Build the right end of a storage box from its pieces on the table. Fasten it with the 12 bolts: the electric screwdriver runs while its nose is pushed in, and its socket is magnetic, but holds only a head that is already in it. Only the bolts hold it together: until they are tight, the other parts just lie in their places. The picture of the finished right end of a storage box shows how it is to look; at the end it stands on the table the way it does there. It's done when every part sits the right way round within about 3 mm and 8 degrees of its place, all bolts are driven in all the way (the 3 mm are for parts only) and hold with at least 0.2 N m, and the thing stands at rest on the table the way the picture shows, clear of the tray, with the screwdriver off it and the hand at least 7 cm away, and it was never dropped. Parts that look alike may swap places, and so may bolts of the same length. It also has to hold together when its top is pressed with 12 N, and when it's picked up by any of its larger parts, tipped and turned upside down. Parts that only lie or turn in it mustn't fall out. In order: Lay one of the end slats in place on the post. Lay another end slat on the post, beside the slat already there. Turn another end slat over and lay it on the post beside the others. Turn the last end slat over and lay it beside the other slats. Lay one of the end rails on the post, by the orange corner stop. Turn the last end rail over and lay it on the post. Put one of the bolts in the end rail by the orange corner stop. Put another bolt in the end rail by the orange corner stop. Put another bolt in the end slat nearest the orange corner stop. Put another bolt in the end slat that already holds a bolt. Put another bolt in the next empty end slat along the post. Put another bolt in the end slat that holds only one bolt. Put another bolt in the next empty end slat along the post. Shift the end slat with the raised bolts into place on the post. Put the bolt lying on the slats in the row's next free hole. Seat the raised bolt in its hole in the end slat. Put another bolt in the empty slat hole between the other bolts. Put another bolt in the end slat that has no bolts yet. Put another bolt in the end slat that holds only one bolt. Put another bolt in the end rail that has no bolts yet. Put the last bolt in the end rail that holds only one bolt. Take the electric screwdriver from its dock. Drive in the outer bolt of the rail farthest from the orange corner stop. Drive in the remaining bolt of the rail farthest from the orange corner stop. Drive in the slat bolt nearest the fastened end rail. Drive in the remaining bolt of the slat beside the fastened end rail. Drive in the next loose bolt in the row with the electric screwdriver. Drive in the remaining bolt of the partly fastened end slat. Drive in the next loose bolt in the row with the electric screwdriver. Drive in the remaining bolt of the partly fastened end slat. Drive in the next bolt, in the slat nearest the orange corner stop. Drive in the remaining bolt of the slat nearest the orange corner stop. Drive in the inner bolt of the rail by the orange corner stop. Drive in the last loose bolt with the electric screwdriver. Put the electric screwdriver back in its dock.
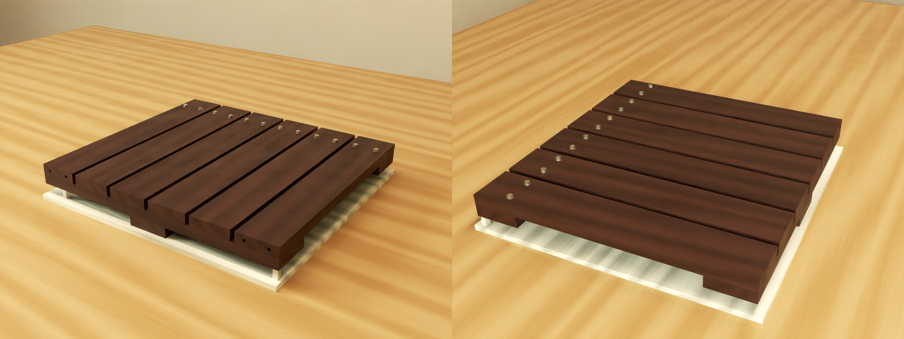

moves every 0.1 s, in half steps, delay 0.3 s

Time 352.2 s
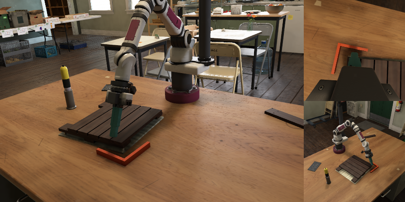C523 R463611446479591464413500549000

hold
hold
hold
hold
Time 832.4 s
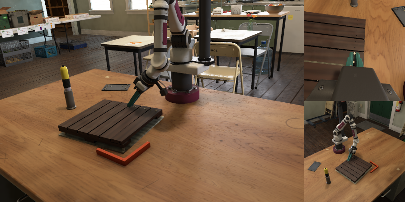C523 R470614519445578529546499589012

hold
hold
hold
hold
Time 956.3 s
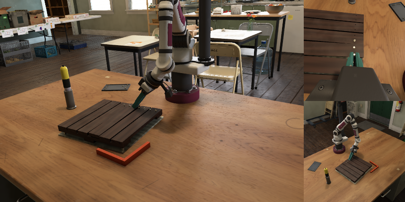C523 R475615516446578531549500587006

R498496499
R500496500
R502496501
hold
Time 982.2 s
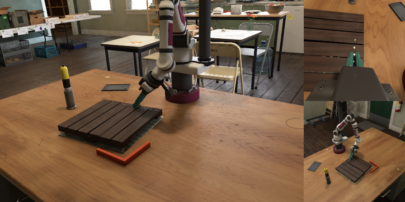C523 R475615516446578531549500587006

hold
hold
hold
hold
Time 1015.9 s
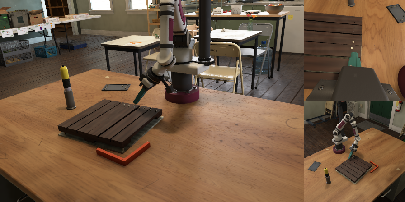C523 R475611519446578530549500587000

R484514507
R492514502
R498512499
hold
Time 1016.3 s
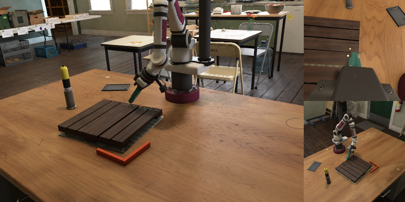C523 R469613524446579531549499587000

R500502500
hold
hold
hold
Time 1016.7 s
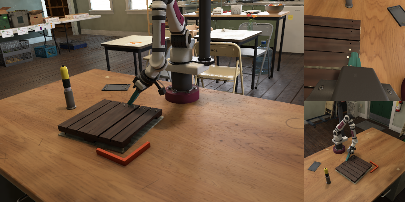C523 R469615524446578531549500587000

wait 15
R500502500
R500504500
hold
R498504499
R500504500
R502504501
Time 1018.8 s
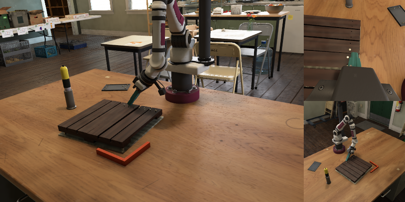C523 R469615524446578531549500587000

R503504502
R503506502
R505506503
R505504503
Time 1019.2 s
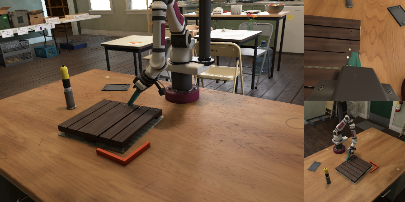C523 R469615524446578531549500587000

R505504503
R505504503
hold
hold
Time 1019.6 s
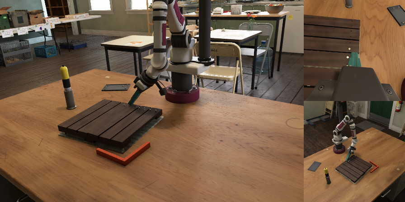C523 R469615524445578531549500587000

R501496503
R501490503
R499490502
R500494500
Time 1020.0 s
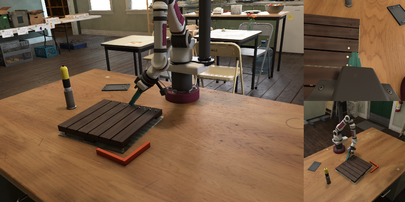C523 R470616524446578531549500587000

hold
hold
hold
hold
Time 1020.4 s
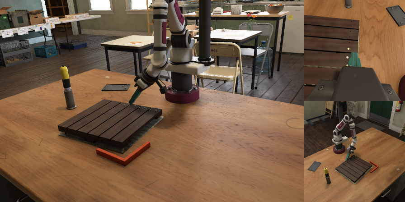C523 R470614525446578531549500587000

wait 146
R500496500500502500500
R500488500498506499500
R502484501497516496514
R503486502495526493512
R505490503493534492500
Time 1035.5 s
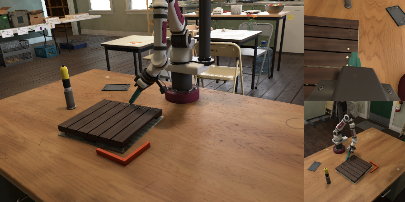C523 R470613525447579531551500586000

R506490501493538492500
R504492500491538491500
R504494500491538491500
R504494497490536492500
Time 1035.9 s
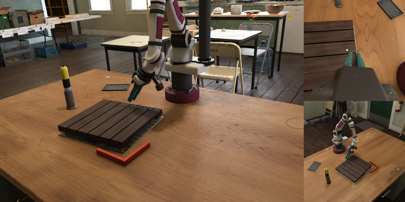C523 R471610525459583538568500573012

R500496496490536494500
R498498495490536494500
R498500495490538494500
R498500495491538495500
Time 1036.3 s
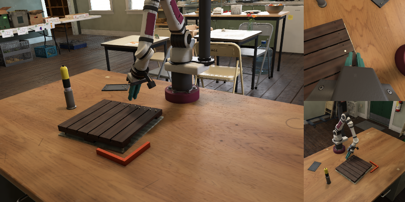C523 R472609524474587541585500553012

R497500494490536497500
R495500493488536498500
R496500491488536498500
R497502489488538498500
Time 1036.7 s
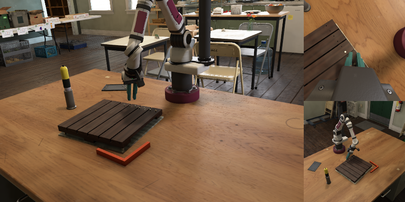C523 R471609523489591540596500528012

R496502491488538500500
R495502493488538500500
R494502490488536500500
R494502490487536502500
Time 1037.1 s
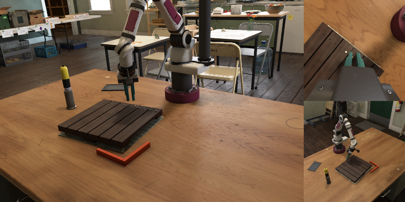C523 R470609521500594533600500501012

R494504490486536504500
R498506492489538503500
R498508495489538503500
R500510496491532504500
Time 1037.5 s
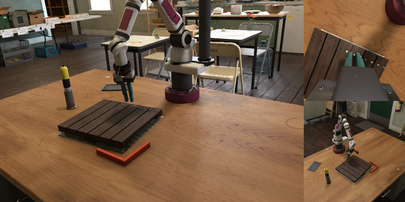C523 R469610520506597524597500475012

R499514497493524505500
R501514498496516503500
R500508500497506501500
hold
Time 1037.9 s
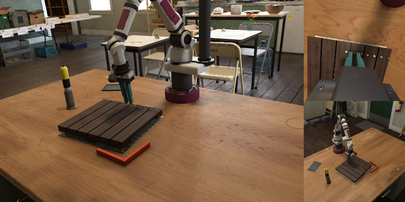C523 R469612519508598516589500454012

hold
hold
hold
hold
hold
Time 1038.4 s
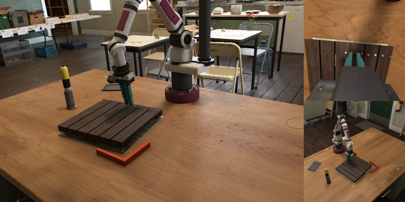C523 R469613519509599515588500452012

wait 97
R501502498
R501508498
R501512498
R500512500
R500508500
R500506500
R498504499
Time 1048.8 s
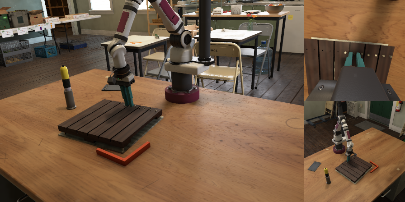C523 R469615518509599515587500452012

hold
R500500500
R500500500500500500488
hold
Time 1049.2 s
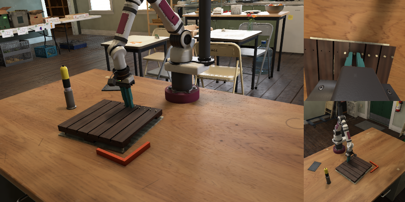C523 R469616518509599515588500452012

R500500500
hold
hold
hold
hold
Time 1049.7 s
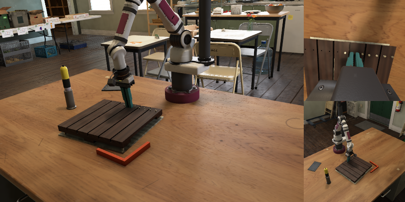C523 R469616518508599515588500452007

hold
hold
hold
hold
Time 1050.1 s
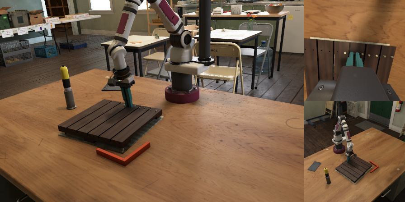C523 R469616518509599515588500452007

hold
hold
hold
hold
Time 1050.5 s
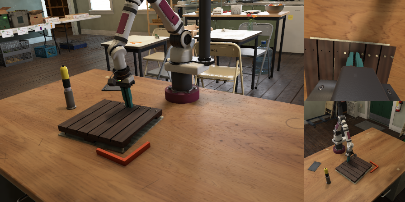C523 R469616518508599515588500452007

hold
R499500502
hold
R497500501
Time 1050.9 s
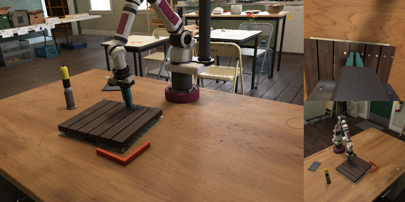C523 R469616518508599515588500452007

R497500501
R496500503
R496500503
hold
